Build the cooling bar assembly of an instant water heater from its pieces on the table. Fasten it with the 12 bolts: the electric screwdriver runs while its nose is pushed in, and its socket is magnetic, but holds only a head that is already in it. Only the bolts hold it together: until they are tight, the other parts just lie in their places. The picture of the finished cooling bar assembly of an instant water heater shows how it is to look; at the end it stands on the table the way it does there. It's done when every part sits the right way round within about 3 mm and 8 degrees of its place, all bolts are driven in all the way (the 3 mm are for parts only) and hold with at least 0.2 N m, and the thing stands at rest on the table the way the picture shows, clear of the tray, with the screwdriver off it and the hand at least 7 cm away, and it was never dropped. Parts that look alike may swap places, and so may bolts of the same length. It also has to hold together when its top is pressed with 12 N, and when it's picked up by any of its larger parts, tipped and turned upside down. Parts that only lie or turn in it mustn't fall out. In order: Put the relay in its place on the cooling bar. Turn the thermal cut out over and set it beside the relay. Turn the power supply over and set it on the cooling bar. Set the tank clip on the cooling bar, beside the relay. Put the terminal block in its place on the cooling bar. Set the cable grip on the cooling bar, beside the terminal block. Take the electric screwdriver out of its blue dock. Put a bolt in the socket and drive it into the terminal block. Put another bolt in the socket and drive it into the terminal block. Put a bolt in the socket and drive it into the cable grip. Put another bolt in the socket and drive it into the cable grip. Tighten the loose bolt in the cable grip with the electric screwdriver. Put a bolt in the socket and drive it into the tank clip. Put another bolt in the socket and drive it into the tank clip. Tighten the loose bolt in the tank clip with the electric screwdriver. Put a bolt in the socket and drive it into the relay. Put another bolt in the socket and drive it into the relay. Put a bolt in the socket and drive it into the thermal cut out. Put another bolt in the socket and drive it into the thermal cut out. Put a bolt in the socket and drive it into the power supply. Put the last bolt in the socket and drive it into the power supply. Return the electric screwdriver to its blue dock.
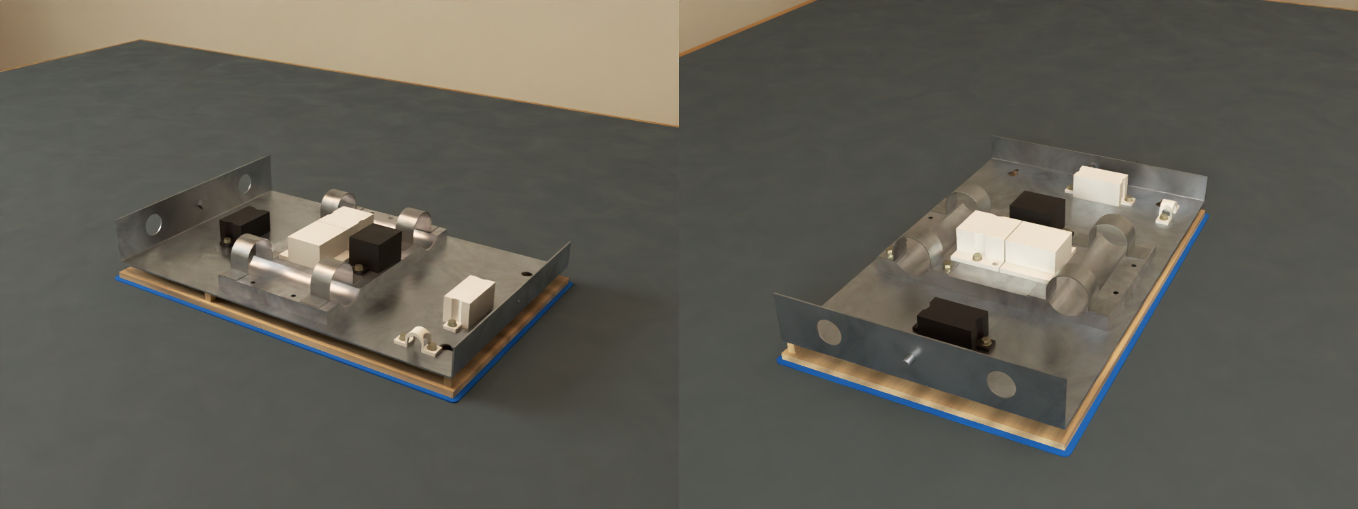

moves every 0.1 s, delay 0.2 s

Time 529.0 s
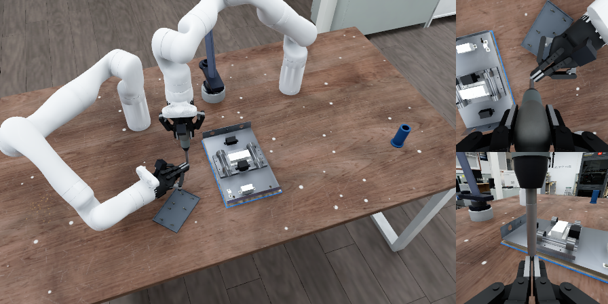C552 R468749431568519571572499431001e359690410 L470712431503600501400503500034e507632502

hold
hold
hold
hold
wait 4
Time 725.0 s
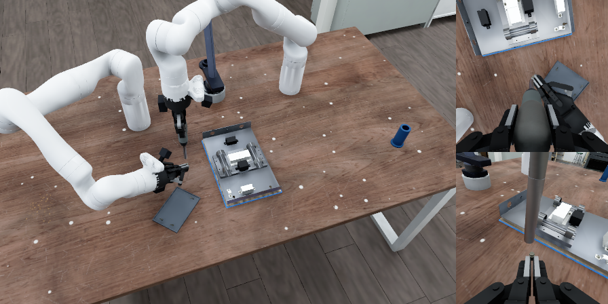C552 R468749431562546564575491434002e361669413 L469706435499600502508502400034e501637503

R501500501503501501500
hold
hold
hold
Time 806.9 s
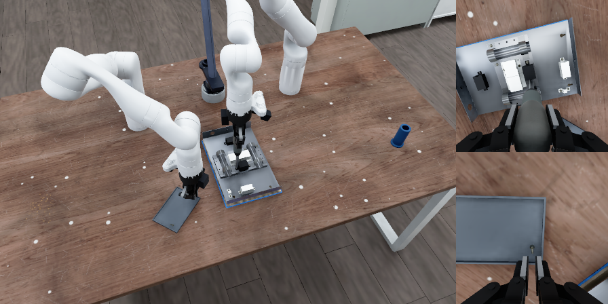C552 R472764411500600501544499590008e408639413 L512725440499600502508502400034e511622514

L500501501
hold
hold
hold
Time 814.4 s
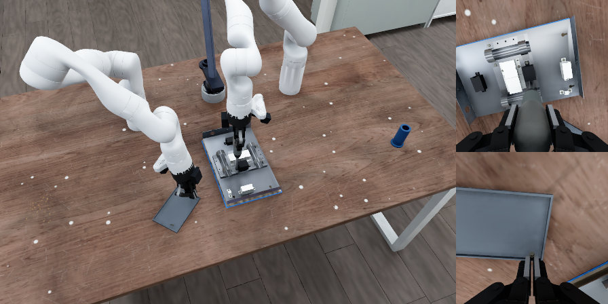C552 R471764411519598492539500592002e396635418 L512728440499600502508502400034e510623513

L500504500
hold
hold
hold
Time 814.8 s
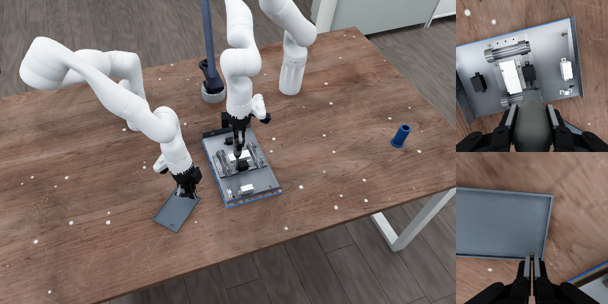C552 R471764411519598493539500592002e396635418 L512728440499600502508502400034e510623513

hold
L500504500
hold
hold
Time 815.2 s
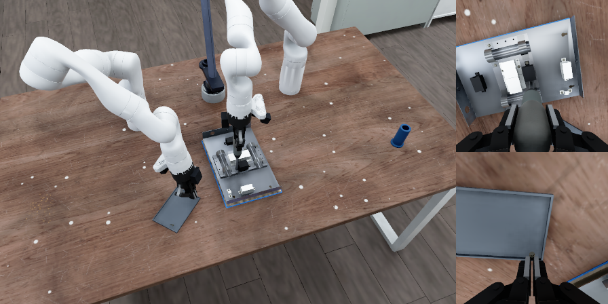C552 R471764411519598493539500592002e396635417 L512728440499600502508502400034e510623513

L500504500
hold
hold
L500505500
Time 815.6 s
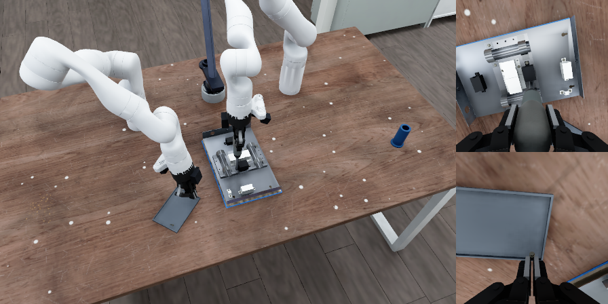C552 R471764411519598493539500592002e396635417 L512728440499600502508502400034e510623513

hold
hold
hold
hold
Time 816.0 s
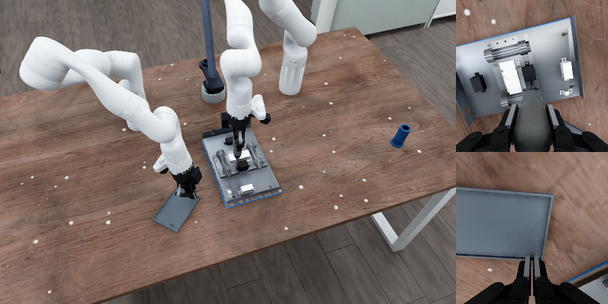C552 R471764411519598493539500592002e396635417 L512728440499600502508502400034e510623513

hold
hold
hold
hold
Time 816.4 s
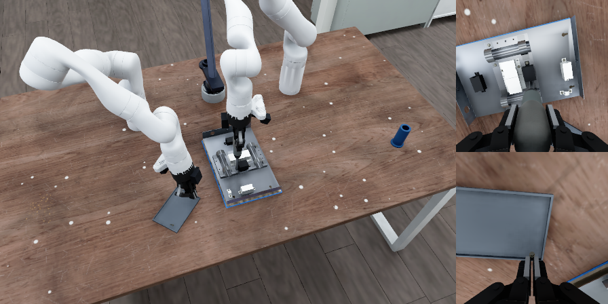C552 R471764411519598493539500592002e396635417 L512728440499600502509502400034e510623513

hold
hold
hold
hold
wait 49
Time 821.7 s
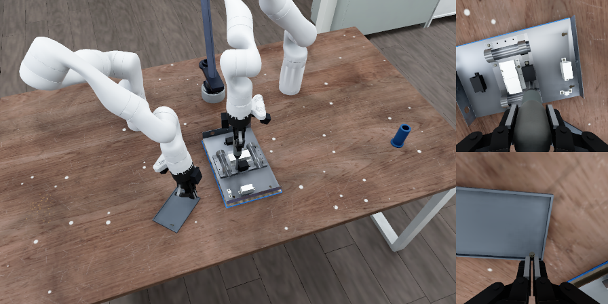C552 R471764411519598493539500592002e396635417 L512728440499600502508502400034e510623513

hold
hold
hold
hold
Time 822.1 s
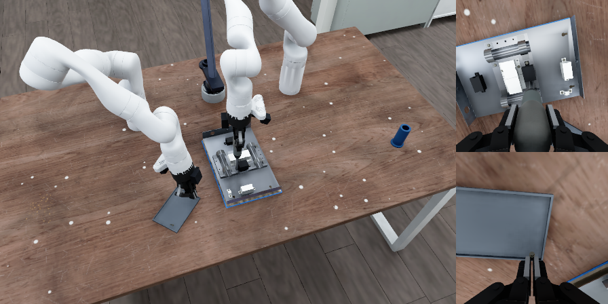C552 R471764411519598493539500592002e396635417 L512728440499600502508502400034e510623513

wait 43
R500499501501501500500 L500503501
R500499501502503499500 L500501500
R499499502505506498500 L500497500
R499498504508510496500 L500491500
R498496506511514495500 L500485500
R498495508515517494500 L499476500
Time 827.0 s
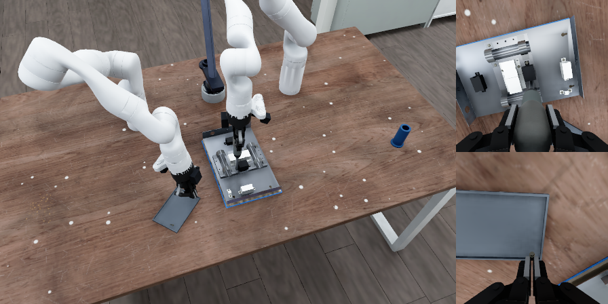C552 R471764412520598495543496590002e395636417 L512727440499600502508502400034e510623513

R497495508518520494500 L496474499
R497495509519521495500 L491475498
R497495509520522496500 L482477497
R497495509520521496500 L472479496
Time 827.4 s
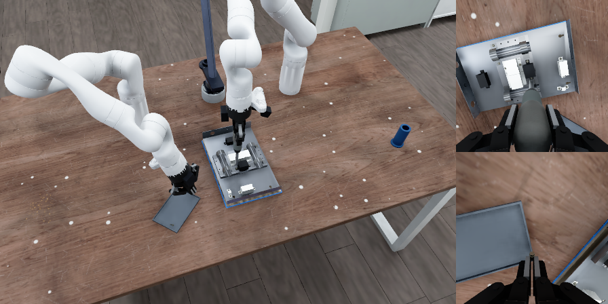C552 R471762415528596508562475574002e384641417 L512720440499600502508502400034e512620515

R497495509521521497500 L461482496
R496495510522520498500 L452485495e483517493
R496495509522520499500 L448488494
R496495510523519500500 L447490493
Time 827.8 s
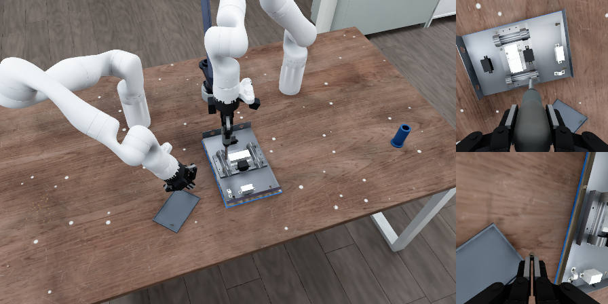C552 R471758420538589525579455541002e373649416 L500711439499600502509502400034e510622514

R496495510524518501500 L451493493
R496496509524518502500 L458497493
R497496510524517503500 L469500495
R497495510524516504500 L481500497
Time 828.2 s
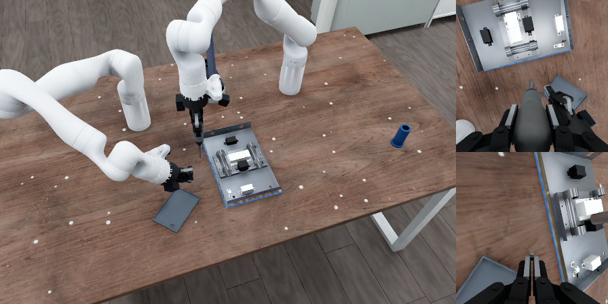C552 R470755424548578540585448501002e365658415 L479706436500600502508502400034e503632508

R496495510525515505500 L490499497
R496496510526514505500
R497497509526513505500
R497497509525512506500
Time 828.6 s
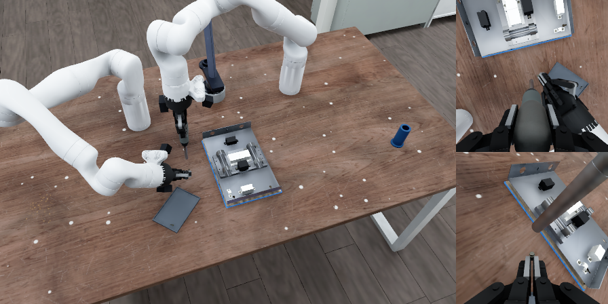C552 R470752428555564553583459463002e362665414 L469706435499600502509502400034e501637503

R497497508522510506500
R497497507519508505500
R498498506514505504500
R499499504509503503500
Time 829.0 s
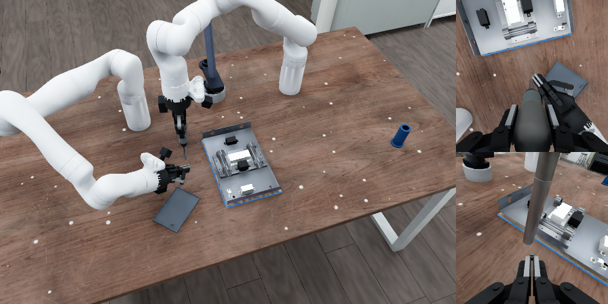C552 R469749430561548563576484438002e360672413 L469707435499600502508502400034e501637503

R500500502505502502500
hold
hold
hold
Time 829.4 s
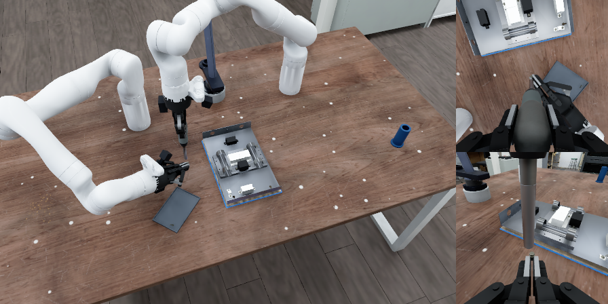C552 R468749432563541566573497432002e360675412 L469707435499600502508502400034e501637503

hold
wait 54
L501502500
L503507501
L505510501
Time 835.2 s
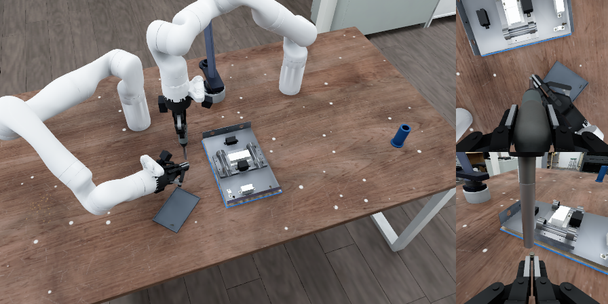C552 R468749432563541566573497432002e360675412 L469707435499600502508502400034e501637503

L503509501
R500499500 L501505500
L500504500
L500503500
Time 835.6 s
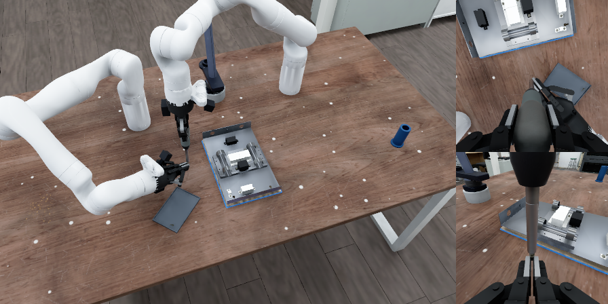C552 R468749432563541566573497432002e360675412 L470711435499600502508502400034e500637505

L500502501
hold
L499501500
L499500499
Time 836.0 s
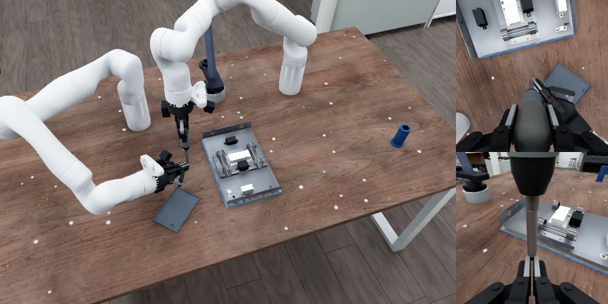C552 R468749432563541566573497432002e360675412 L470712435499600502508502400034e500637505

L499500498
L501500498
L502500499
R500500501501500499500 L502500500500502501500
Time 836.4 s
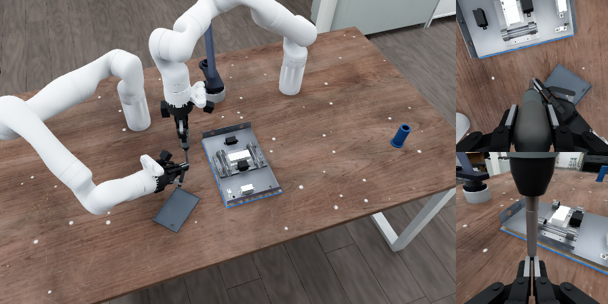C552 R468749432563541566573497432002e360675412 L470712435500600502508502400034e500637505

L500500501500507500500
L499501501500514499500e498500503
L500500500499521500500
L500499500500525500500
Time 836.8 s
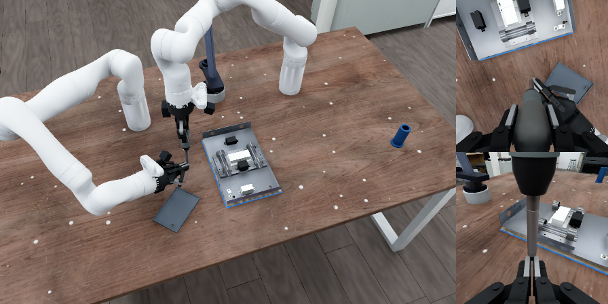C552 R468749432564540566573497432002e359676412 L470712435499600502498502400034e500637505

L500499500500526500500
L500499500500526500500
L500499500500526500500
L500499500500526500500
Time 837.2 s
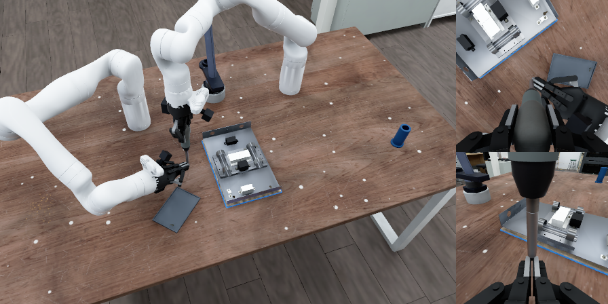C552 R468749432563540566573497432001e359676412 L471712434500600503466502406034e501636505

L500500500500527500500
L501500500500526500500e502497501
L501500499500526500500
L501499500500526500500
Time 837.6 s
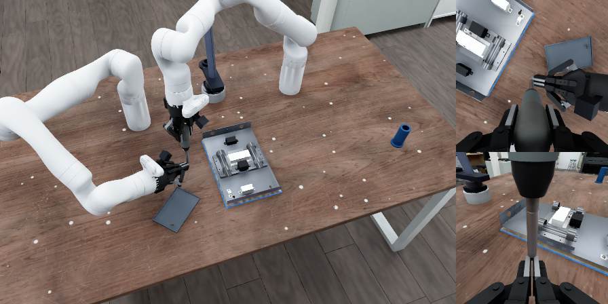C552 R468749432563540566573497431001e359676412 L471712433501600502432503427034e503634504

L500499500500526500500
L500499500500526500500
L500500500500527500500
L500500500500527500500
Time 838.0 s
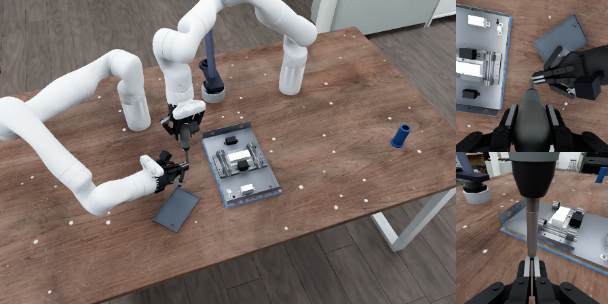C552 R468749432563540566573497431001e359676412 L471712432502600502410503458034e505633504

L501501500500526500500
L501501500500522500500
R500499500 L500501500500512500500
hold
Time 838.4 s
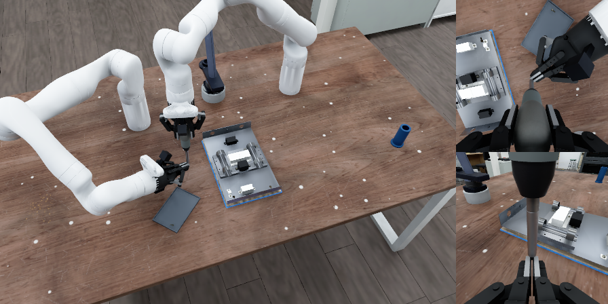C552 R468749432563540566573497431001e359676412 L471712431502600501400502495034e507632502

hold
hold
hold
hold
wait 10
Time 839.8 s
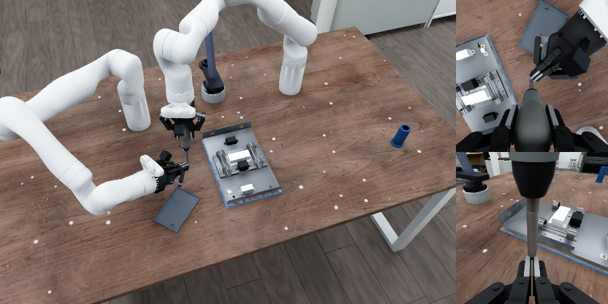C552 R468749432563541566573497432001e359676412 L471712431503600501400503501034e508632502

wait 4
R500499500500500500514
R500499500500500500504
hold
hold
hold
R499501499 L500496500
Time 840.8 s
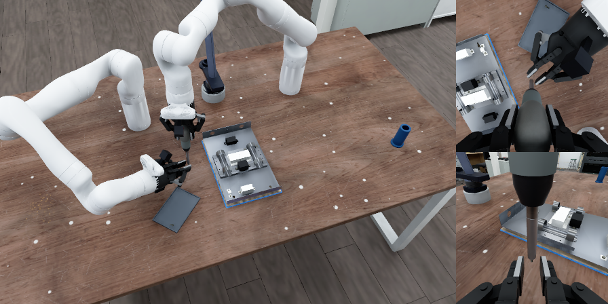C552 R469748432563541566573497432010e359675412 L471713431503600502400503501034e507632502

R498500498 L500496500
R496499497 L501494500
R495497496 L501492500
R494496493500500502500 L505491504
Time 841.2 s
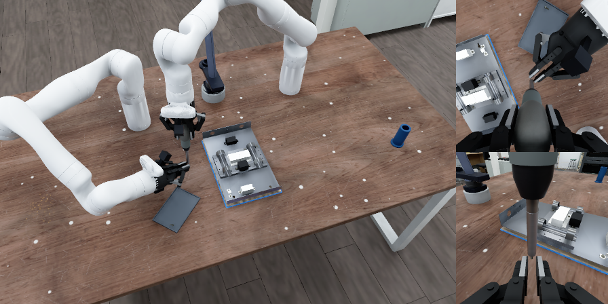C552 R468748431563541566573497431010e359675412 L471712431503600501400503501034e508632502

R493495489500501504500 L510491510
R493496486500502508500 L518494518e507478524
R492498483499504512503 L525498524
R494500481499506517503 L532503529
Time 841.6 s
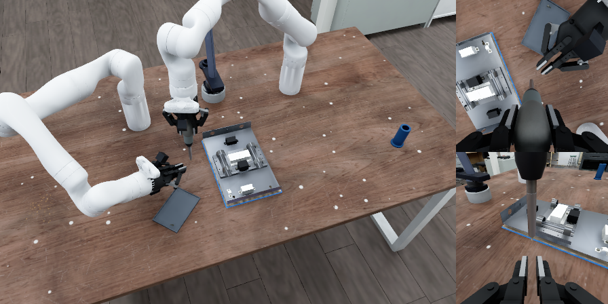C552 R465747428562543565572500431010e359673413 L474709433502600501400502502034e509629504

R495504480499508522503 L535506532
R497506479498509525496 L537509536500501500500
R497507476497511528500 L539512538
R497507475496513529500e552452507 L540513538
